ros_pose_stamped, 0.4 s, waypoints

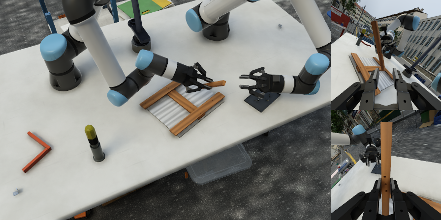R 504 89 164, 46 79 -41, 60 -61 -52, 18. L 550 247 144, -45 -89 7, -75 42 52, 31. Camera 1210 -422 1073, -56 26 -78, 43 90 -1
right_pose: {position: {x: 0.5040, y: 0.0885, z: 0.1638}, orientation: {x: -0.818, y: -0.183, z: -0.371, w: 0.400}}
right_gripper: {position: 0.0179}
left_pose: {position: {x: 0.5504, y: 0.2468, z: 0.1443}, orientation: {x: 0.500, y: -0.464, z: 0.201, w: 0.703}}
left_gripper: {position: 0.0312}

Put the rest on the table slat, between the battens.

right_pose: {position: {x: 0.5334, y: 0.1567, z: 0.1801}, orientation: {x: -0.733, y: -0.196, z: -0.443, w: 0.477}}
right_gripper: {position: 0.0000}
left_pose: {position: {x: 0.5502, y: 0.2461, z: 0.1444}, orientation: {x: 0.500, y: -0.464, z: 0.200, w: 0.704}}
